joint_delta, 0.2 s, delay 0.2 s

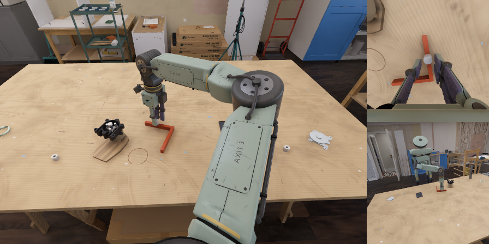R joints 34 106 -99 85 -73 83 -14, 797 84 51, 0 1 -100, 89 -46 0, 29. Torso joints 578. Base. Camera 239 -3 553, 73 -3 -68, -4 -100 0

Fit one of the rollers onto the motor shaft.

R500500500500500500500481
